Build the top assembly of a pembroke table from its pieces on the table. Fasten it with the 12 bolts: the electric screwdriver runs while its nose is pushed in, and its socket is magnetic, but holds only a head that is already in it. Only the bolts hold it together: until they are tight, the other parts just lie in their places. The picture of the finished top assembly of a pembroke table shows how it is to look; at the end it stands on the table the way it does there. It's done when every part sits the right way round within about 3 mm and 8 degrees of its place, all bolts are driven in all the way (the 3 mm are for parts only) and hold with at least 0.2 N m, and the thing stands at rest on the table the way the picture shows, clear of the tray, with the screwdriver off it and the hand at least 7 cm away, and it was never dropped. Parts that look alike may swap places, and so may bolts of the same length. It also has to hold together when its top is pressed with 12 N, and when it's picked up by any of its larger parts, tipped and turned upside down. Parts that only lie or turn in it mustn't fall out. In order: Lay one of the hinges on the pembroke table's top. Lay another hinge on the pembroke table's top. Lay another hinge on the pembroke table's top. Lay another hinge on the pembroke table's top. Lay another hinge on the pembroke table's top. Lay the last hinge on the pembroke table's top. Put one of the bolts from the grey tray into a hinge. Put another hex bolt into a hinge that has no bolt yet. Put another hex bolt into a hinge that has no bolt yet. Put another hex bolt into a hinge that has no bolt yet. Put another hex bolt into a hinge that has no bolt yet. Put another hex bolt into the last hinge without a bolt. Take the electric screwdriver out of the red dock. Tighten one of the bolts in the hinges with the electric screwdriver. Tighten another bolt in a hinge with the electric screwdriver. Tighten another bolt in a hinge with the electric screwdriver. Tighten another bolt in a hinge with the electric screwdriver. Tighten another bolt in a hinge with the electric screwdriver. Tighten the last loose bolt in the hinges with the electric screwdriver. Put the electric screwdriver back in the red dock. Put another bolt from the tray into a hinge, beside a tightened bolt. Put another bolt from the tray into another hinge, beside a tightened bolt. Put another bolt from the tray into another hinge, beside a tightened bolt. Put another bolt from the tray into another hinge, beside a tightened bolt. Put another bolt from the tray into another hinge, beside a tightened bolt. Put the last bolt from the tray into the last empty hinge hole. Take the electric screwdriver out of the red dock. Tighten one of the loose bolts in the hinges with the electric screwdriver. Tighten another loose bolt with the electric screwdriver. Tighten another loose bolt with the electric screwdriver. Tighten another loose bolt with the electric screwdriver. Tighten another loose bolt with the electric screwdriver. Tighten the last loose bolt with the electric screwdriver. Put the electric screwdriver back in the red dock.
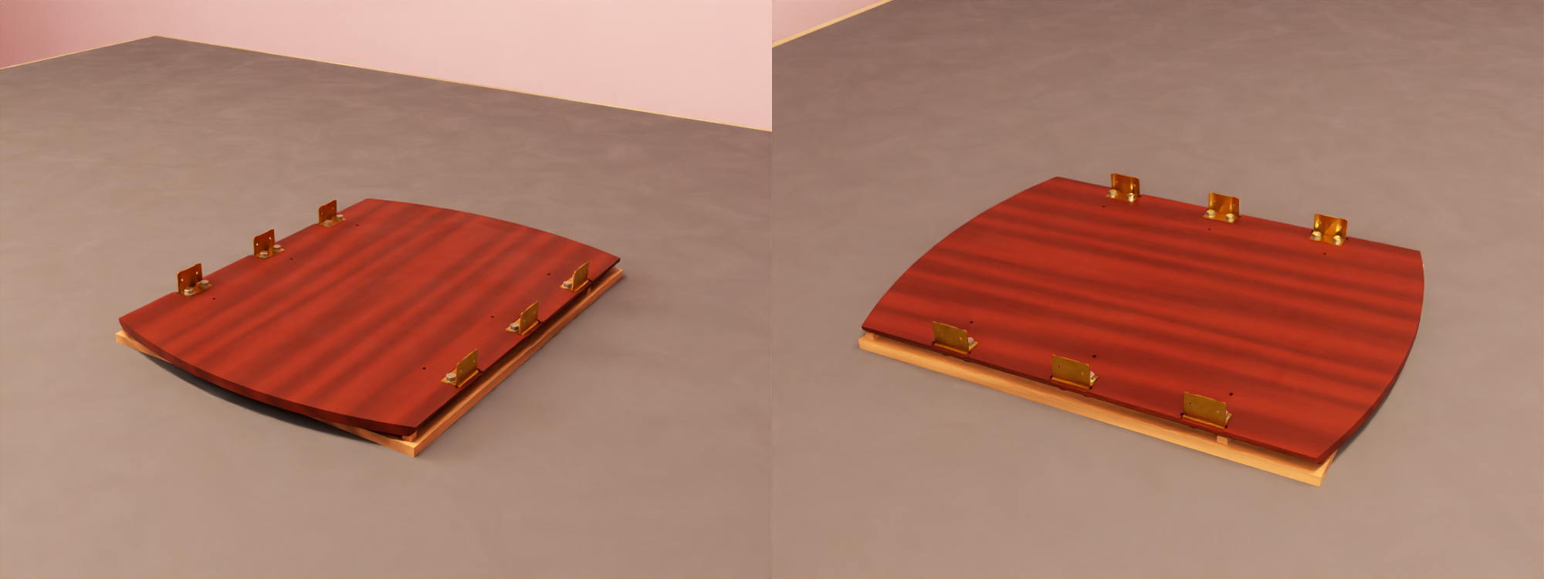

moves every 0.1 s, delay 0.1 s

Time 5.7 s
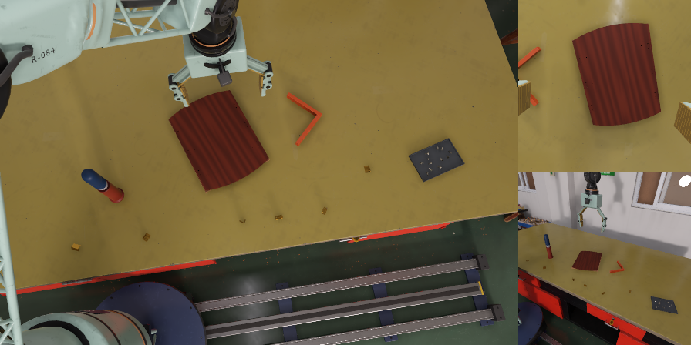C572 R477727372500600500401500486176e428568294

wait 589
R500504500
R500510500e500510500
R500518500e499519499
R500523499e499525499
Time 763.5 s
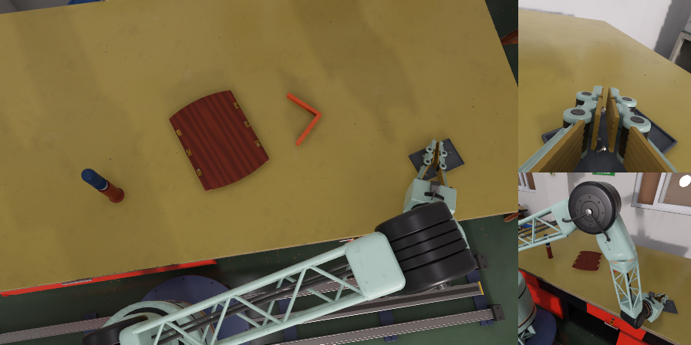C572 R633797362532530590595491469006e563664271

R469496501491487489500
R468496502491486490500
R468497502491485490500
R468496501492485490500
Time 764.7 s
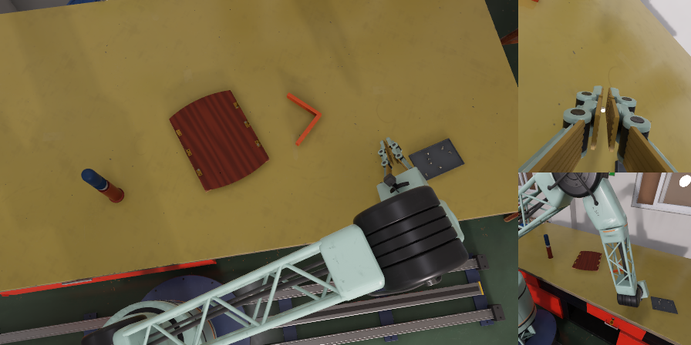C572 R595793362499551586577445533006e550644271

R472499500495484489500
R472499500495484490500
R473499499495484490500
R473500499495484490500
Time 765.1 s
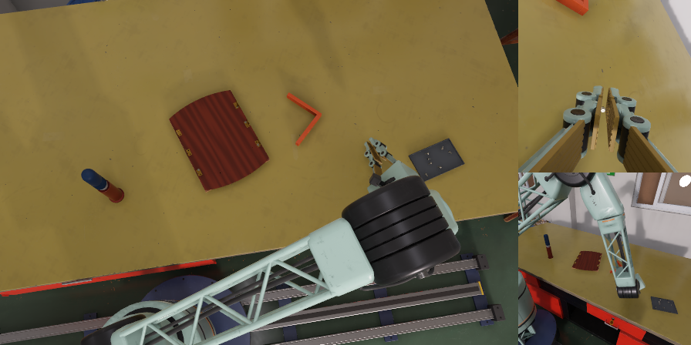C572 R583793362490558581558437552006e545638273

R474499499496484489500
R474498499496484489500
R474498499496484490500
R474499500496483491500
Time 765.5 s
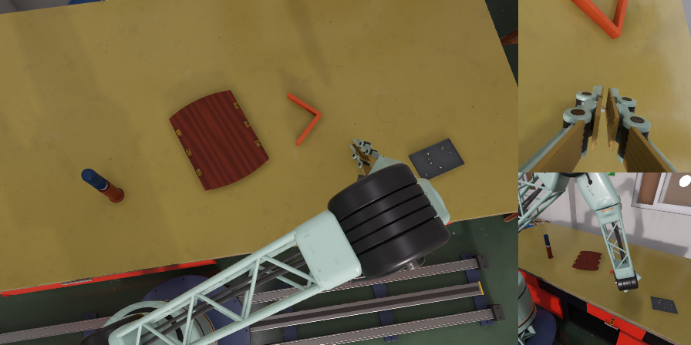C572 R572792362483564575534433565006e539633276

R474499500497483490500
R474499500497483490500
R475500500497483490500
R476500500497483491500
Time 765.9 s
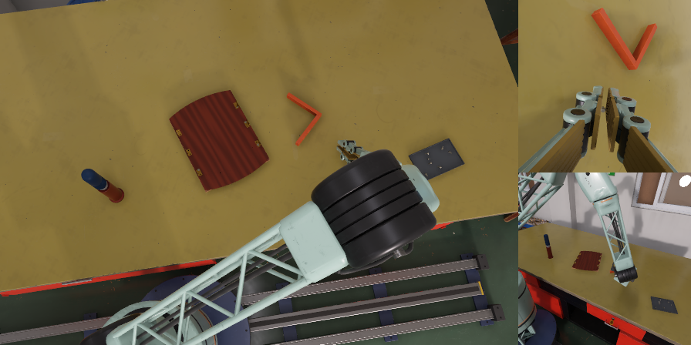C572 R561792362477570567507432573006e534629279

R476499500498483491500
R476499500498483491500
R476501500498483491500
R477500499498483491500
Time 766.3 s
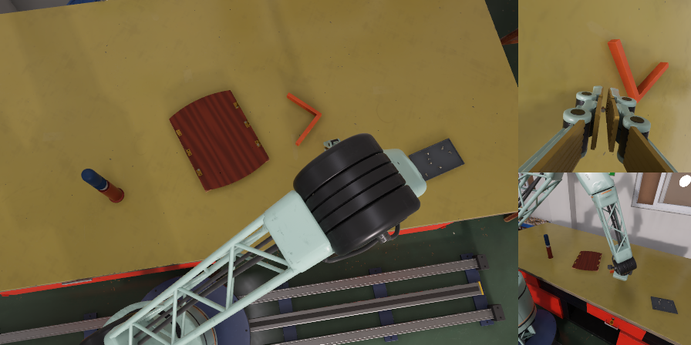C572 R551792362471575559480435573006e528625282

R477500499498483491500
R477500498498483492500
R477500499499483492500
R477500499499483492500
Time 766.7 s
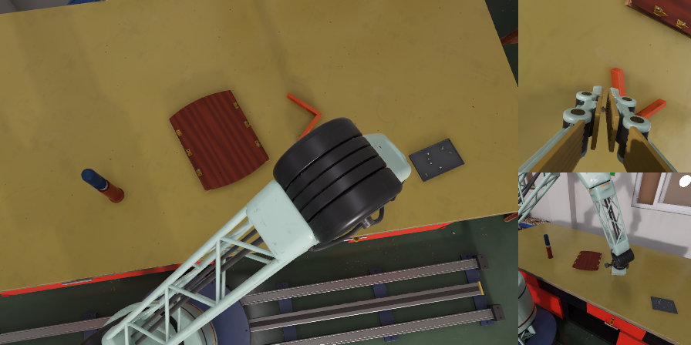C572 R542792361468580550454440566006e522621286

R477499499499483492500
R478500500499483492500
R479500500499482492500
R480500501499482493500
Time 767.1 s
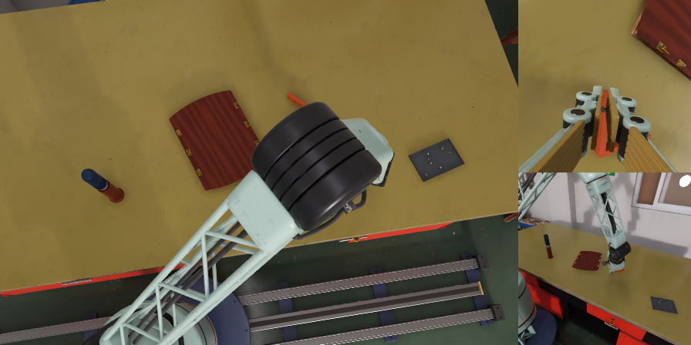C572 R533792361467585542432448552006e515618290

R479499500500482493500
R478500500500482493500
R478500500500482493500
R479500500500483493500
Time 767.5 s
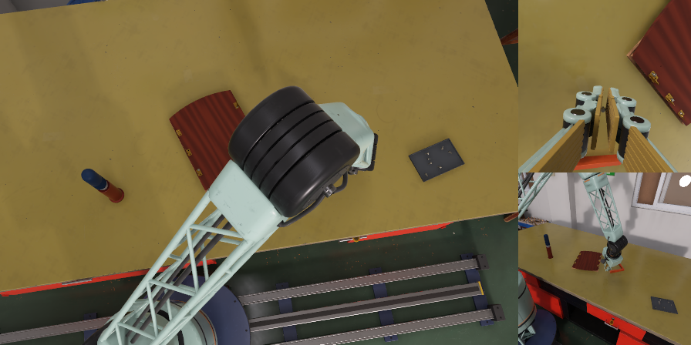C572 R524792361467588534416456532006e508615294

R479500500500483493500
R478500501500482493500
R479500501500482494500
R480499501500482494500
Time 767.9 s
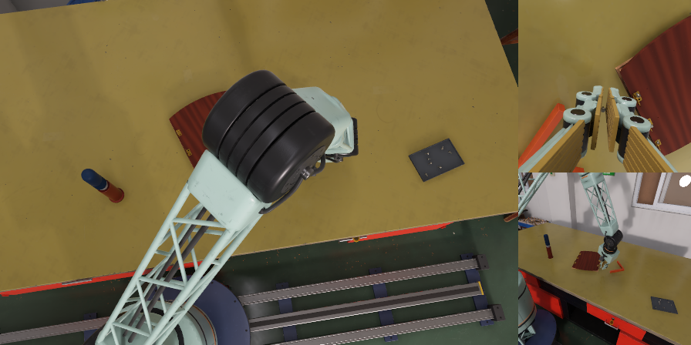C572 R515792361469591526406466508006e501613297

R480499501500482494500
R479500501500482494500
R480500501501482494500
R480499501501482495500
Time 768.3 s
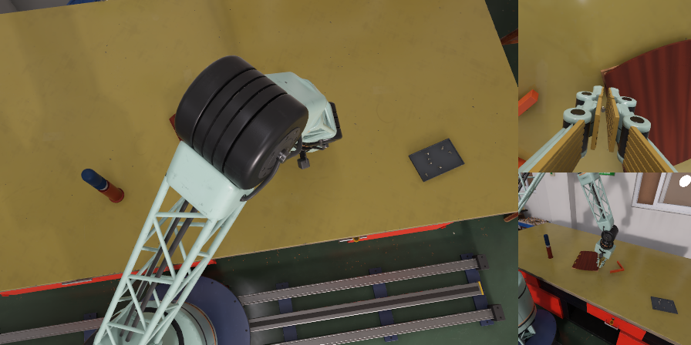C572 R505792362472594518405475480006e491610302

R480498501500482495500
R480499502500481495500
R480499503501481495500
R480499502501482495500
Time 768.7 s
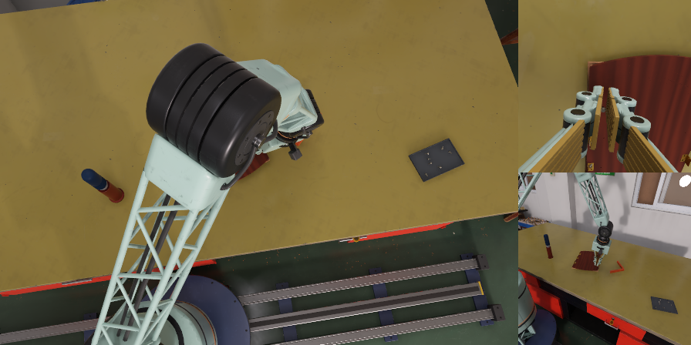C572 R497791363475596511413483454006e484608305

R479499501501482495500
R480500502501482496500
R480500502501482496500
R480500502501482496500
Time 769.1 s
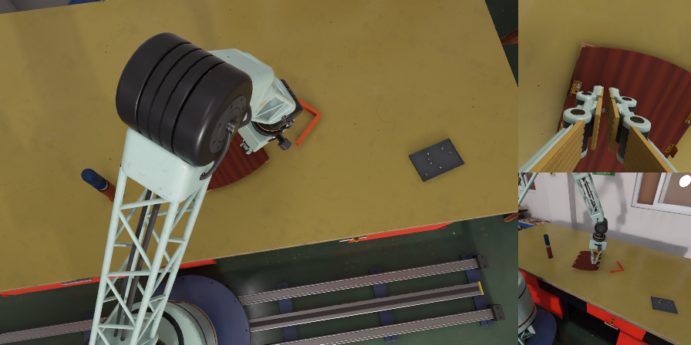C572 R489791364479598507427489433006e476606307

R481500501501481496500
R481500502501481496500
R480500502501482497500
R479499503501482496500
